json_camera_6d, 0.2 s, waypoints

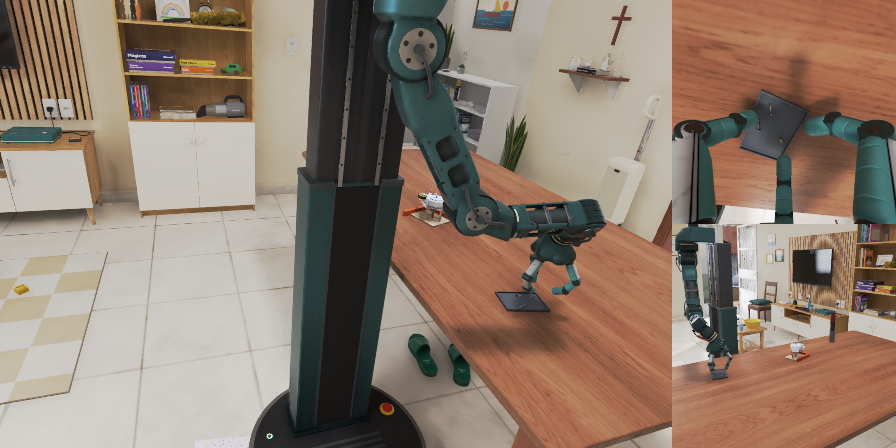R 514 162 1075, -9 90 43, -2 43 -90, 58, tips 0 -43 150, 29 17 139, -30 18 141. Base. Camera 627, 8 -90 -44
{"arm": {"position": [0.514, 0.162, 1.075], "rotation": [0.996, 0.086, 0.018, -0.021, 0.433, -0.901], "gripper": 0.058, "thumb": [0.000, -0.043, 0.150], "index": [0.029, 0.017, 0.139], "middle": [-0.030, 0.018, 0.141]}, "base": [0.000, 0.000, 0.000]}

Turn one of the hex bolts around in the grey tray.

{"arm": {"position": [0.513, 0.163, 1.093], "rotation": [0.996, 0.048, 0.078, 0.048, 0.446, -0.894], "gripper": 0.039, "thumb": [0.000, -0.032, 0.137], "index": [0.019, 0.012, 0.136], "middle": [-0.020, 0.012, 0.136]}, "base": [0.000, 0.000, 0.000]}
